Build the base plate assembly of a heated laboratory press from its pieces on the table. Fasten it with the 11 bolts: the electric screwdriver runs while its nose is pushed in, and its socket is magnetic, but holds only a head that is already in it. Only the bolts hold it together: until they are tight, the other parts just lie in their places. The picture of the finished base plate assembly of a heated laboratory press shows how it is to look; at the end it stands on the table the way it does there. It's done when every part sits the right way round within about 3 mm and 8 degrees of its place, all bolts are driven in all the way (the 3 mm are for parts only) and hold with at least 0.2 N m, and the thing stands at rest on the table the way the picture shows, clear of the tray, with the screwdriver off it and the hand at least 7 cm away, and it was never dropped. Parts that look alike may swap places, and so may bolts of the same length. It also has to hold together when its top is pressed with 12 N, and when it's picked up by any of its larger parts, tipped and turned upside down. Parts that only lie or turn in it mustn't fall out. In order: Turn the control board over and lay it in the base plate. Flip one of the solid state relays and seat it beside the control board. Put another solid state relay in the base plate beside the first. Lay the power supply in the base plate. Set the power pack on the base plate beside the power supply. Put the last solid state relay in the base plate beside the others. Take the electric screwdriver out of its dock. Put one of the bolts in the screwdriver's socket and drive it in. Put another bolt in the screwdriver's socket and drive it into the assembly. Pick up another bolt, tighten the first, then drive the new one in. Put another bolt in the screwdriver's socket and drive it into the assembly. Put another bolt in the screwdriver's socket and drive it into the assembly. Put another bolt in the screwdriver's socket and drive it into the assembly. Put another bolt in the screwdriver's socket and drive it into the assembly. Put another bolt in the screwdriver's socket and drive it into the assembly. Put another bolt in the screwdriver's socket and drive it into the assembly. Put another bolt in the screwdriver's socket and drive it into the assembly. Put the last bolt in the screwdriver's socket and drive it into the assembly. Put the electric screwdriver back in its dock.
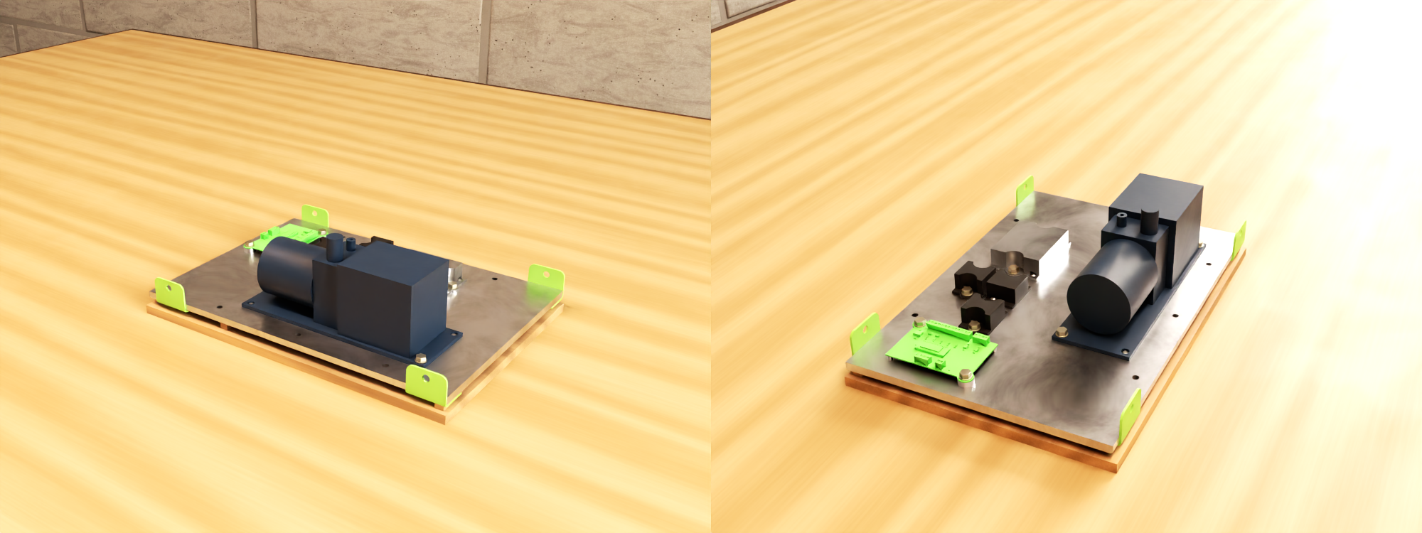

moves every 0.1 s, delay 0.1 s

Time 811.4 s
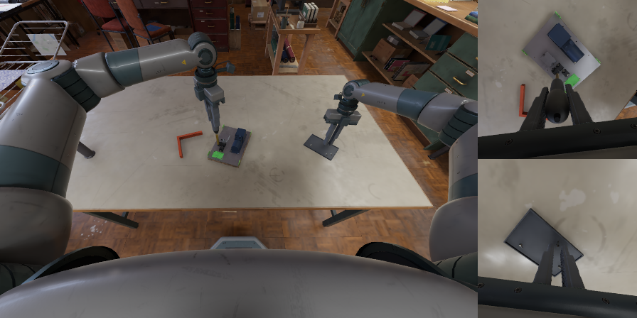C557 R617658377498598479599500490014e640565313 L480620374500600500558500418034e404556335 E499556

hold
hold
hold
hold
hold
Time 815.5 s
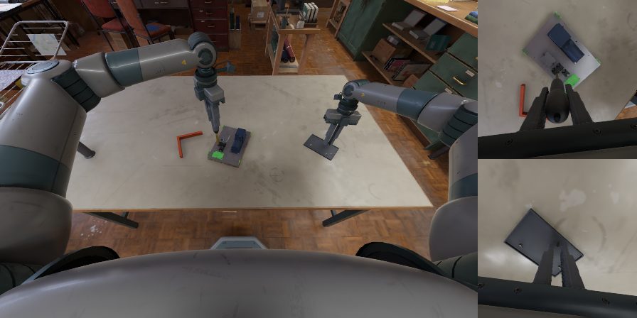C557 R617658377498598479599500490014e640565313 L480620374500600500558500418034e404555335 E499556

hold
hold
hold
hold
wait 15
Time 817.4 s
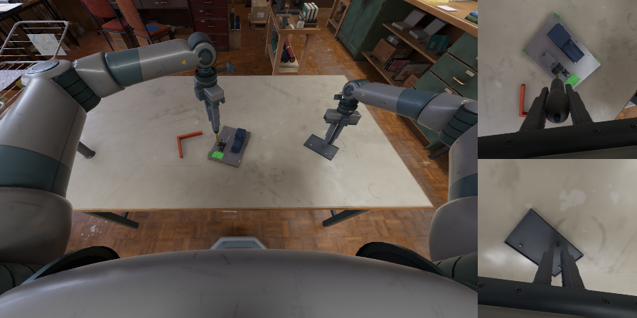C557 R617658377498598479599500490014e640565313 L480620374500600500558500418034e404555335 E499556

hold
hold
hold
hold
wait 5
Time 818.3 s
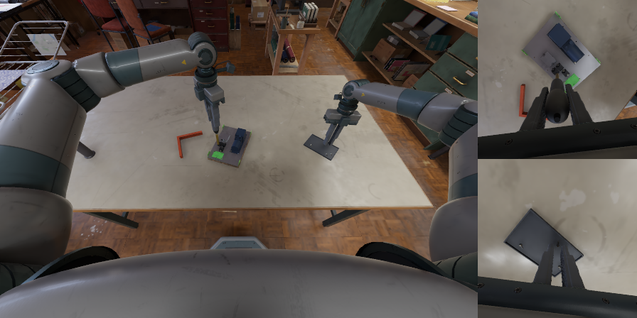C557 R617658377498598479599500490014e640565313 L480620374500600500558500418034e404555335 E499556

hold
hold
hold
hold
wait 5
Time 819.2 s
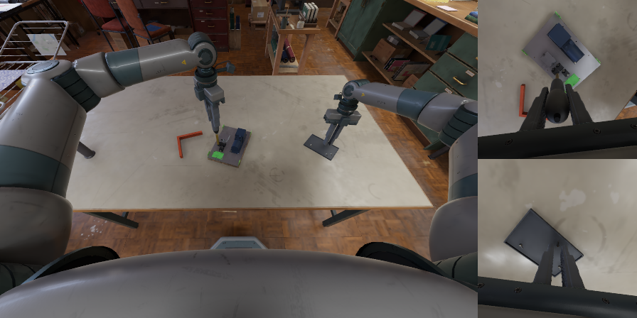C557 R617658377498598479599500490014e640565313 L480620374500600500558500418034e404555335 E499556

hold
hold
hold
hold
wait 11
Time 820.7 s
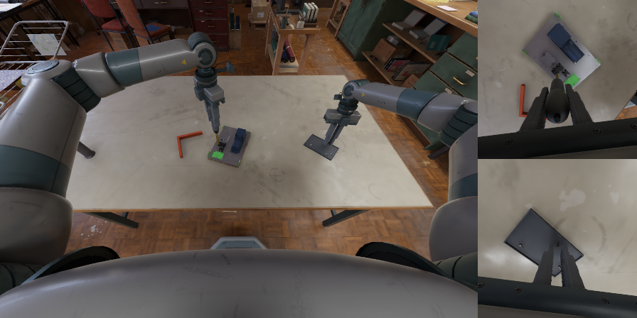C557 R617658377498598479599500490014e640565313 L480620374500600500558500418034e404555335 E499556

hold
hold
hold
hold
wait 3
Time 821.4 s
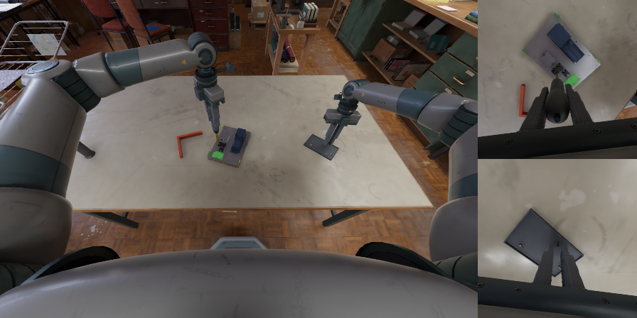C557 R617658377498598479599500490014e640565313 L480620374500600500558500418034e404555335 E499556

hold
hold
hold
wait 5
R499499498
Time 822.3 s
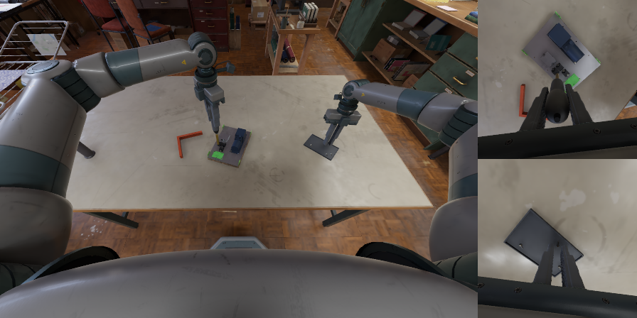C557 R617658377498598479599500490014e640565313 L480620374500600500558500418034e404555335 E499556

R499501497500501500500 L500499499
R499502496
R499503496 L501499499
R499503498
R499503498 L500499499
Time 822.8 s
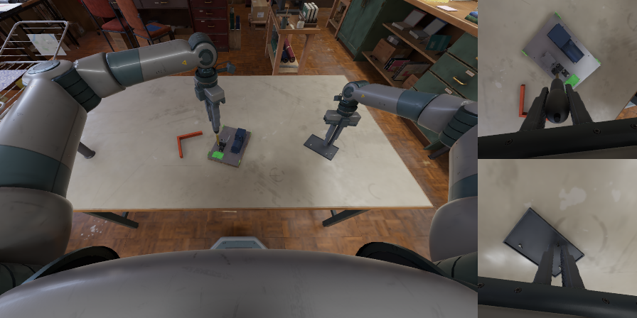C557 R617660376497598479599500489014e641565313 L480620374500600500558500418034e405556335 E499556

R499503499
R499502499
R499502499
R499501499
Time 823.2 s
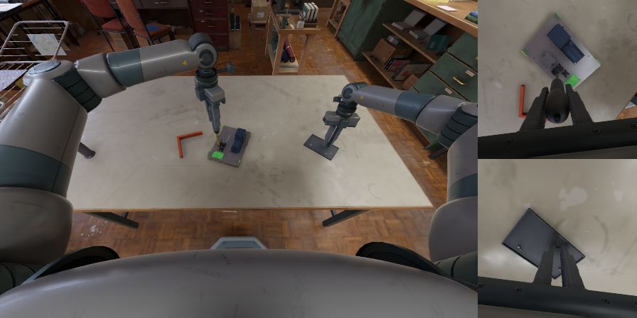C557 R617661376497598479599500489014e640566313 L480620374500600500558500418034e405556335 E499556

R499498499
hold
hold
hold
hold
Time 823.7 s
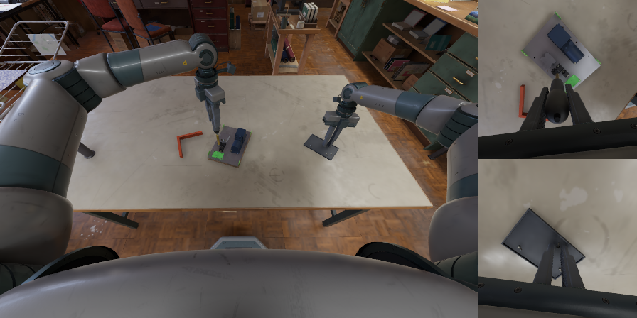C557 R617661376498598479599500489014e640566313 L480620374500600500558500418034e405556335 E499556

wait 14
R499499499
L499499498
R499500500500501500500 L499500498
L499501499
R499500500500501500497 L499501499
R499500500500500500496
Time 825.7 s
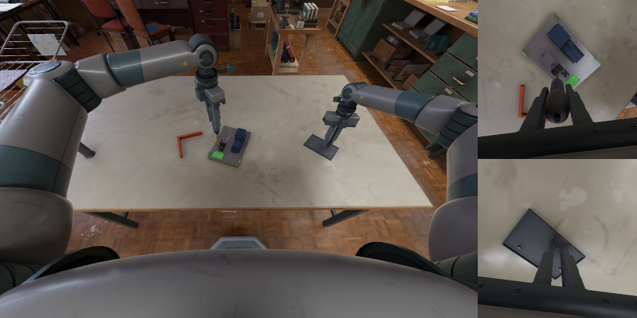C557 R617661377497598479599500489014e640566313 L480620374500600500558500418034e405556335 E499556

L499500498
R499500499501500500497 L499500499
L499500499
hold
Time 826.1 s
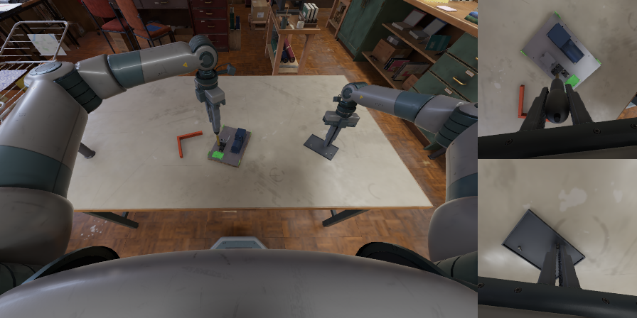C557 R617661377497598479599500488006e640566314 L480621374500600500558500418034e405557336 E499556

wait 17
L499499499
L500499500
L500500500
L501500499
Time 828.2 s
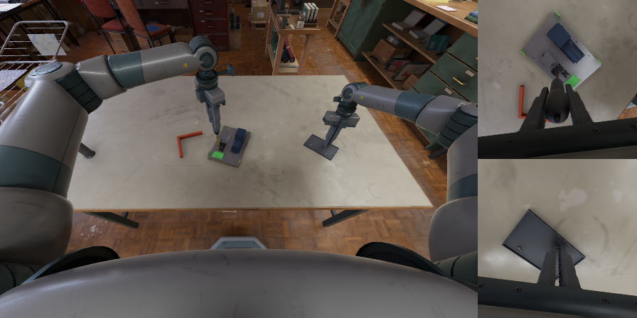C557 R617661377497598480599500488006e640566313 L480622374500600500558500418034e405557335 E499556

L500500499
L498499499
hold
L498499498
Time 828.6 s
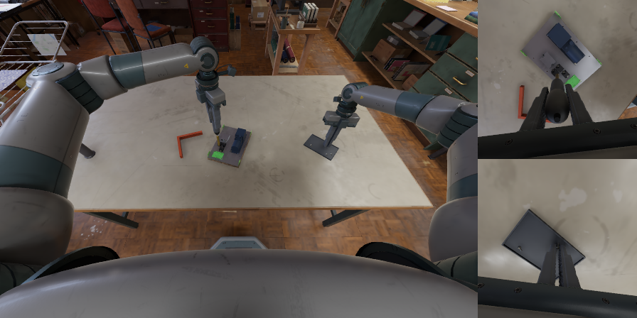C557 R617661377497598480599500488006e640566313 L481622374499600500558500418034e405557336 E499556

L499499498
L500499499
hold
hold
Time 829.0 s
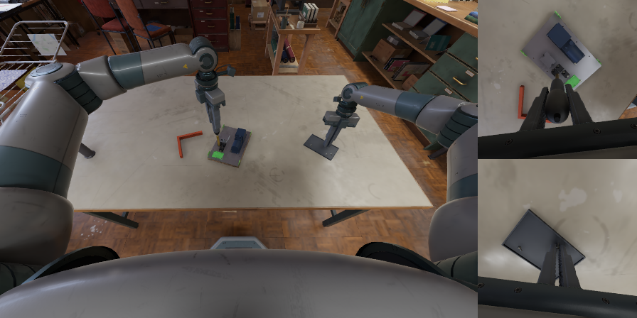C557 R617661377497598480599500488006e640566313 L480622374500600500558500418034e405557335 E499556

hold
L499499499
hold
hold
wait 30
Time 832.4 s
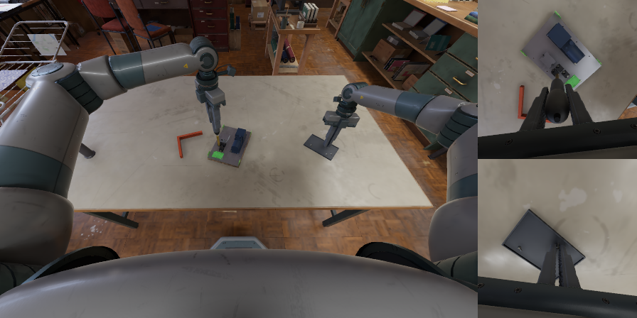C557 R617661377497598480599500488006e640566313 L480622374500600500558500418034e405557336 E499556

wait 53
L499500499
L499501499
L499503499
hold
L499504499
